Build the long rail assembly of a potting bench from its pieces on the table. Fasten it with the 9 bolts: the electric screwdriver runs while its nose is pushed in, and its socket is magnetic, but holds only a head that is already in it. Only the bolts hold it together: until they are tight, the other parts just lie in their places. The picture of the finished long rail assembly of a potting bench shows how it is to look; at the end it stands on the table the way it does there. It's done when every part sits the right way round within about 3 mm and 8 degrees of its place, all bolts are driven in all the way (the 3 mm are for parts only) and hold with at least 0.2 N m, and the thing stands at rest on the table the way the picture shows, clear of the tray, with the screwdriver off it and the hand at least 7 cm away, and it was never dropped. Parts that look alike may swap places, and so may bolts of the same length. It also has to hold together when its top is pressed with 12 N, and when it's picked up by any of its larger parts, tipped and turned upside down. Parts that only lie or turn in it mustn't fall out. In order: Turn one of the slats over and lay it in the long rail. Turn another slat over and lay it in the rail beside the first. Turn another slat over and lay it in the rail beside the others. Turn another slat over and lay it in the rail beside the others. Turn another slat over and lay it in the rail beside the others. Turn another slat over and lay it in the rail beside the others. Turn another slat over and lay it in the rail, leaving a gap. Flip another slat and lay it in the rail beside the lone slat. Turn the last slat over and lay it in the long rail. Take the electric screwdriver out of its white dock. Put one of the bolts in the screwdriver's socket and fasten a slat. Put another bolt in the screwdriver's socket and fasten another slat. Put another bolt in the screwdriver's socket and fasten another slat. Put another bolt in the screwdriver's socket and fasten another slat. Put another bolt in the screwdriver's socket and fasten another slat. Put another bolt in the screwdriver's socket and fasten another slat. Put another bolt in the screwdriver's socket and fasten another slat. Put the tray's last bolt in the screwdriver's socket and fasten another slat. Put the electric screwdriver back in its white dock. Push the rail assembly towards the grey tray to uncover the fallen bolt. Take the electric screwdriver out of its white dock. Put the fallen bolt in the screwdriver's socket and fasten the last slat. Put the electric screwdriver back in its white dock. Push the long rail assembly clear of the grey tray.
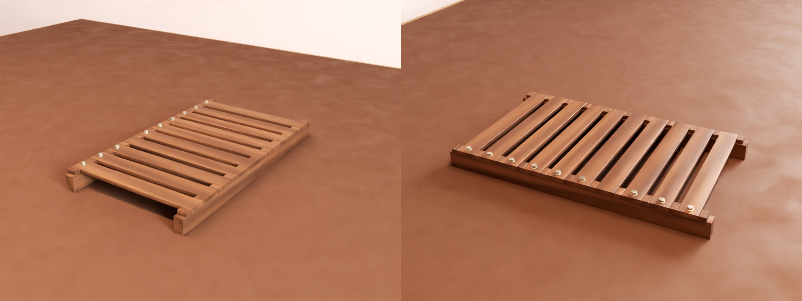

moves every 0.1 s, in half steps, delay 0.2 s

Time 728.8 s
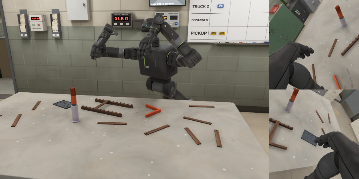C518 R437576687494600499433495426096t515488623i521606624m504606625r487607622l472604602e417576751 L517563601500600505572496569096t515512623i521394624m504394625r487393622l472396602e585565600

R502498502 L502498502
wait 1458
Li499500500m500504500
Li498500500m500524497r500516501l500505502
Li496500500m501550480r500543492l502529507
Li495500500m502554456r502562465l506558491
Lm502534457r503547448l507558463
Lm501512474l505532455
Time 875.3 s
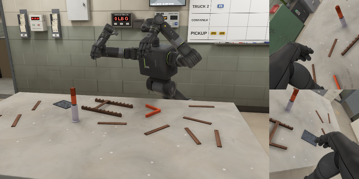C518 R437576687494600499433495426096t515488623i521606624m504606625r487607622l472604602e417576751 L517563601500600505572496569089t515512623i519394624m504422620r487413622l472406606e585565600

Ll501507470
Lm500501495l500499487
Lr500500496
hold
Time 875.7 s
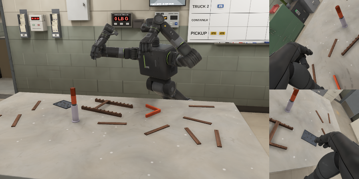C518 R437576687494600499433495426096t515488623i521606624m504606625r487607622l472604602e417576751 L517563601500600505572496569071t515512623i515396624m506456578r490460571l479461565e585565600

Ri499500500m500490500r500497501
Ri497500500m500466493r500476499l501488505
Ri495500500m501445471r501442481l505457504
Ri495500500m502452457r502440455l507438480
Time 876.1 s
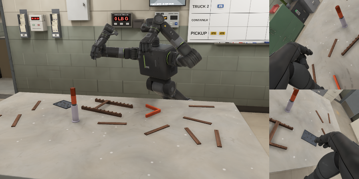C518 R437576687494600499433495426096t515488623i521606624m504604625r487606622l472604602e417576751 L517563601500600505572496569071t515512623i515396624m506456575r490460567l479461560e585565600

Rm501474462r503463450l505451456
Rl503479458
Rm501498493
Rm501500495l500501492
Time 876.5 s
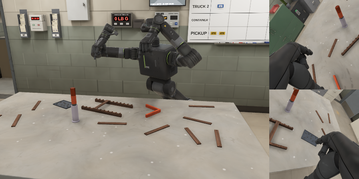C518 R437576687494600499433495426072t515488623i515605624m505545585r489540581l478541584e417576751 L517563601500600505572496569071t515512623i515396624m506456574r490460567l479461560e585565600

Rr500500498l500501497
Rr500500498l500500498
Rr500501497l500500499
Rr500500498
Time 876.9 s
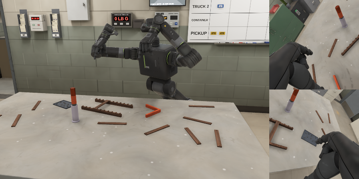C518 R437576687494600499433495426072t515488623i515605624m507544575r490540569l479539561e417576751 L517563601500600505572496569071t515512623i515396624m506456574r490460567l479461560e585565600

hold
Rr500500499
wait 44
R498500496496498498500t500505502i500490502 L502498500t500495501i500505501
R492506481491496493500t500510501i500484500e499508512 L502500498t500490501i500510501e510498501
R484514464484492486500t500511501i500484497 L505504495500502500500t500488501i500512500
R478522449476490479500t500511500i500488490 L507504495t500489499e520496502
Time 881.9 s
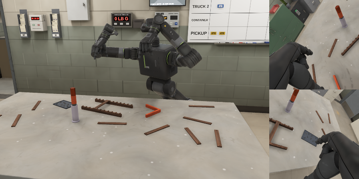C518 R437576686495600497434495425066t515490624i515599625m507544575r490540566l478539560e417577752 L517563601500600505572496569066t515509624i515401626m506456574r490460567l479461560e586565600

R473528438471488474500t500510495i501489483 L507504493498502500500t500489494i500508491
R469528438467488474500t500511489i501490487 L507508491498502500500t500488486i500511484e524498503
R467526440463490475500t500512483i501490493 L509512489498504500500t501488491i500507495r500500499l500500499
R467520442460494477500t500510487i500497499 L512514487t500487497i501510498m500500497r500500497l500499498e528504503
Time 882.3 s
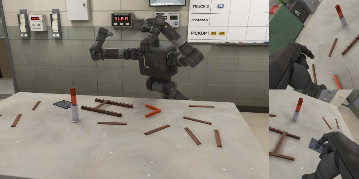C518 R433581676509598483438492422044t515504624i515581615m507544575r490540566l478539560e417583754 L518564599500600505573496569046t515495623i515413624m506456574r490460567l479461560e588565600

R466516446460496479500t501511493i501495500 L512516485498504500500t501480494i503519493l501500497e530502503
R467514452460496479500t500503499i501495498m500500499l501500499 L514516484498504500500t502477491i504524486m500500497r500500497l501500497e536500506
R467514456460498479500t501510497i502486495m500500497r500500498l501500497 L514518482498506500500t502482491i503516490m500500497r500500497l501500497
R468506460460502481500t501517494i503481492r500500497 L514516484498506500500t500513498i498485500m500500502r500500502l500500502e528508503
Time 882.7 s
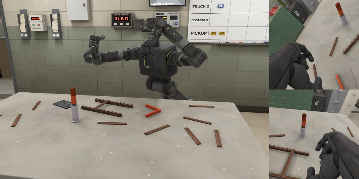C518 R426587662527587459440482422025t516518607i516573608m507544575r490540566l478539560e418594757 L520568596501600504574497567020t516478614i517429614m506456572r490460564l479461558e594565601

R470504466460504481500t502519493i503484493m500500497r500500497l501500497e517548510 L514518484t498522502i496478505r500500502
R473502473460504481500t500496501i498510504m500500502r500500502l500500502 L514518482498504500500
R474496479460504481500t500489504r500500502l500500502 L514516480498506500500m500500502r500499501
R476498483460506479500 L514520480498506498500t500503500i500498500l500500501
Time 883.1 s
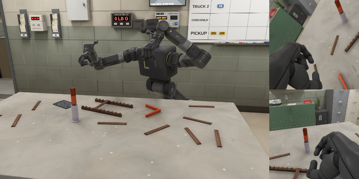C518 R420590652538568438437470429000t517535602i520554601m507544571r490540563l479539557e420606758 L522572592501600503577497564019t517476607i517428608m506457573r490460565l479461558e601566601

R476492485460506479500r500500501l500500501 L514516480498504498500
R477488491462506477500 L514516480498504500500
R478484495462508477500 L514516480498506500500
R482482498465508476500 L514518482498506500500
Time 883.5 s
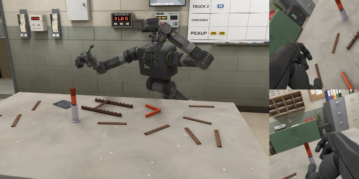C518 R415589646544542420430461441018t517524606i517570607m507544574r490540565l479539559e424616759 L525576588503600501579497561031t516485608i516421609m506457574r491460566l479461560e605569602

R482482500465508474500 L514518482498504500500
R479478504465508474500 L514518482498504500500
R479478508465506474500 L514518482498506500500
R481478510467506472500 L514518482498506500500
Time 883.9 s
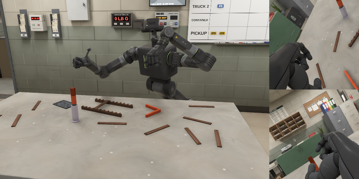C518 R412585643544512411420461455018t517524606i517570607m507544574r490540566l479539560e429625757 L528580583503600500581498558032t516485608i516421609m506457574r490460566l479461560e609572603

R479480512467506470500 L514518482498504498500
R478480514469506470500 L512516481498504498500
R478482514469504468500 L512518481498506500500
R478484514471504468500 L514518482498506500500
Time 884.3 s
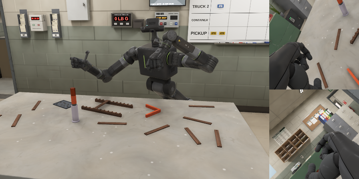C518 R408579644539482410411469468018t517524606i517570607m507544574r490540566l479539560e434633752 L530584578503600499583498555032t516485608i516421609m506457574r490460566l479461560e613575604

R478486514472502466500 L514516484496504500500
R478488516472502466500 L514516484496504500500
R480490516472502466500 L512518483498506500500
R480490516474500465500e502500500 L512518481498506500500
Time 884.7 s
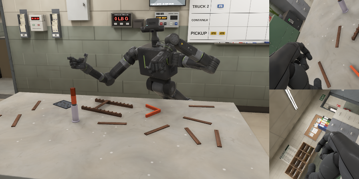C518 R403574645529455415404485475018t517524606i517570607m507544574r490540566l479539560e440639747 L533588574504600497585498552032t516485608i516421609m506457574r490460566l479461560e616577606

R478494514474498463500e495494505 L512518481498504498500
R479498512476498465500 L512516481498504498500
R479502510476498465500 L512518481498504500500
R481502508478496463500 L512516479498506500500
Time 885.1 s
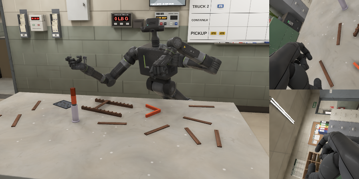C518 R399570648515435426403505476018t517524606i517570607m507544574r490540566l479539560e441640746 L536592569505600495587498549032t516485608i516421609m506457574r490460566l479461560e619578607

R483504504478494461500 L514516482498506500500
R484506502478492463500 L512516483498504500500
R486510498478492463500 L512518483498504500500
R486512496480492461500 L512518481498506500500
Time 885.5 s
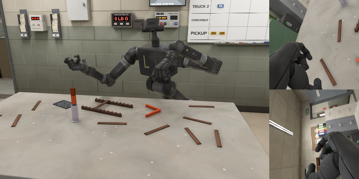C518 R394569649497422438408526471018t517524606i517570607m507544574r490540566l479539560e441639745 L538597565505600494589498545032t516485608i516421609m506457574r490460566l479461560e621580608

R489516493482490462500 L512520481498506498500
R493516491482488462500 L512518481496504498500
R495518487482486462500 L514518484496504500500
R498518486484486462500 L514518484498504500500
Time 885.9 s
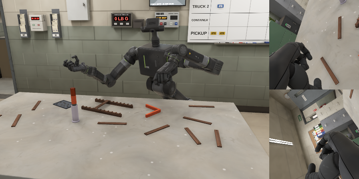C518 R390570649479417448420545461018t517524606i517570607m507544574r490540566l479539560e442640742 L541601560505600493591498542032t516485608i516421609m506457574r490460566l479461560e623581609

R500520482484486462500 L514516484498506500500
R505520476486484462500 L512516481498506500500
R507520473486482462500 L512516481498504500500
R511520473488482464500 L512516483498504500500
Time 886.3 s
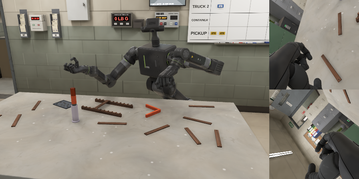C518 R388573647460420455439560447018t517524606i517570607m507544574r490540566l479539560e443640739 L543605556506599491592498539032t516485608i516421609m506457574r490460566l479461560e625582610

R515522472488480464500 L514516484498506498500
R520522470488480462500 L514516482498506498500
R524522469490478463500 L514516482496504500500
R528520465492478463500e500494486 L514516484496504500500
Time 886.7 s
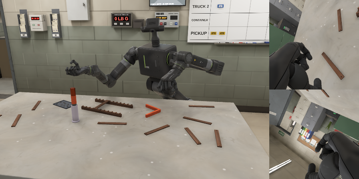C518 R389578641446429456465567435018t517524606i517570607m507544574r490540566l479539560e443639736 L546609551506599490593498535032t516485608i516421609m506457574r490460566l479461560e626583611

R530518465492476465500 L514516484498506500500
R537516462492476465500 L512516481498506500500
R538516464494476465500 L512516479498504500500
R544514465496474465500 L512518481498504498500
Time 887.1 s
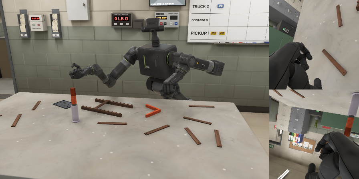C518 R393582634436442450494568427018t517524606i517570607m507544574r490540566l479539560e443638733 L549613547506599488595498532032t516485608i516421609m506457574r490460566l479461560e627583611

R548512465496472467500 L512518481498506498500
R552512466498472468500e497492488 L512516483496506500500
R554512468498472468500 L512516483496504500500t500499500i500501500
R560508471498472468500 L512516481498504500500t500496499i500504499m500500498r500500499l500500499
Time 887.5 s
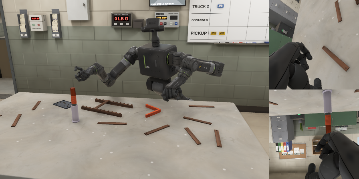C518 R400586626433457440525563427018t517524606i517570607m507544574r490540566l479539560e441636731 L551617542507599487596497528032t516485608i516421609m506457574r490460566l479461560e626584611

R562508473500470468500 L510516481498506500500t500492499i501508498m500500497r500500497l500500497
R564506473502470468500 L512516481t501487497i502512496m500500497l501500497
R563506475502470470500 L512516481498504498500t500501499i500499499m500500502r500500502l500500501
R567504482502468470500 L512514483498506498500r500500502l500500502
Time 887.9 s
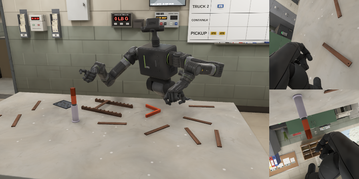C518 R411590619438471427553553434018t517524606i517570607m507544574r490540566l479539560e441634729 L554621537506599485597498525026t516482607i516425608m506456573r491460565l479461559e626585611

R568506488503468470500e497492494 L512514483496506500500t500506500i499494501
R567500492503468470500 L514514482496504500500r499500501
R567498494503468470500 L514514482498504500500i500501500
R569500496505466472500 L512516483498506498500t500496499i500505499m500500498r500500499l500500499
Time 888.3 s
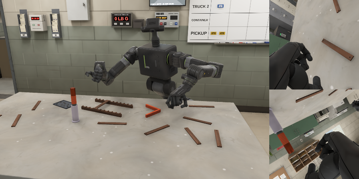C518 R423592613451486414577540450018t517524606i517570607m507544574r490540566l479539560e439631728 L556625533506598483598497521026t516481606i516425607m506457574r491460565l479461559e625586610

R570502502507466473500 L512516483498506498500t500491498i501510497m500500497r500500497l501500497
R572498508507466473500 L510518483498504500500t501485496i502514495m500500497
R571492514507466473500 L510518481498504500500t501489498i501510497m500500497r500500497l501499497
R570490518507466473500 L512516481498506500500t500505502i499494503m500500502r500500502l500500502
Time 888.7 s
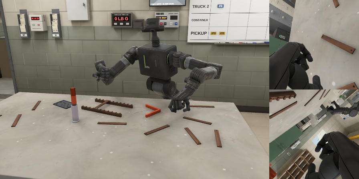C518 R437594610471498404593524471018t517524606i517570607m507544574r490540566l479539560e439630726 L559629529507598482598497518020t516478605i517430606m506456573r490460565l479461558e623587609

R568490522509466475500 L514514484496506498500t500509503m500500502r500500502l500500502
R563490528509466475500 L512516485
R561486533509466475500 L510514487498504500500t500502501i499498501m500500502r500500502l500500502
R556486535509466475500 L507512489
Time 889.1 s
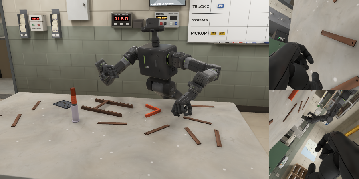C518 R452594612495507400600506495018t517524606i517570607m507544574r490540566l479539560e440630724 L561633524506598480599496514016t517475606i517431607m506457573r490460564l479461558e620589608

R552484536511466475500 L507508491498502500500i500501500m500500501r500500501l500500501
R548482540511466475500 L505506493498502500500i500501500
R541482541511468477500 L505502495
R532488534508474481500 L504502496500502498500
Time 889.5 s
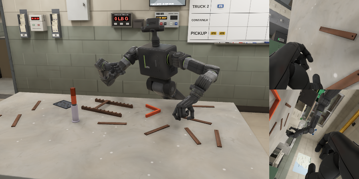C518 R464593617521513403597488519018t517524606i517570607m507544574r490540566l479539560e442631723 L563637521506598479599496512019t517477606i517429608m506457574r490460566l479461560e618590607

R520492522505484489500 L504502498
R509496511503492494500 L502500500498500500500
hold
hold
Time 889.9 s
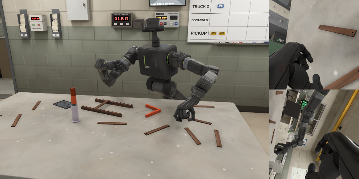C518 R472592623540515409590473535018t517524606i517570607m507544574r490540566l479539560e443632721 L564638520507598479599496511018t517477607i517430608m506457574r490460566l479461560e617591606

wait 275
L502498504
L509510507
L519528508
L533550514
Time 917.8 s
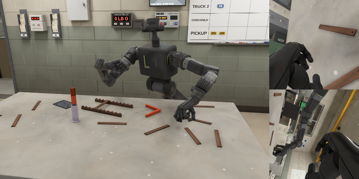C518 R473592623541515410589472536018t517524606i517570607m507544574r490540566l479539560e444632721 L564638520506597478599496511018t517477607i517430608m506457574r490460566l479461560e617591606

L538562517
L536566516500498500500
L525556511
L513542508
